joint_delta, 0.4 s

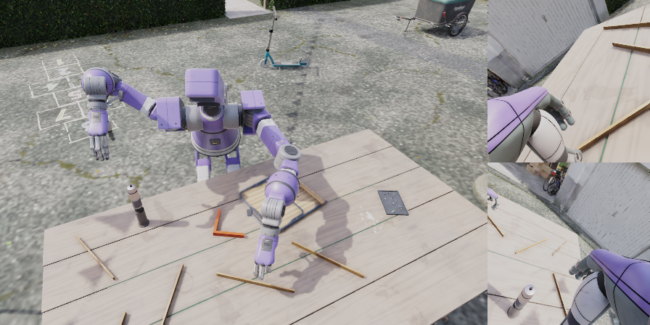R joints 72 125 -7 113 121 -72 16, 370 -384 380, 0 0 -100, 100 0 0, 96, tips 15 -12 123, 21 106 124, 4 106 125, -13 107 122. L joints 116 24 -75 52 72 -57 9, 746 142 95, 0 0 -100, -95 32 0, 38, tips 15 -20 124, 24 -73 125, 6 -73 125, -10 -40 66. Torso joints 305. Base. Camera 1318 39 1063, -76 6 -64, 9 100 -1

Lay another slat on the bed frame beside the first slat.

R501500499500500500500500 L500501500503500500501499t500500500i500500500m500500500r500500500 B507491495
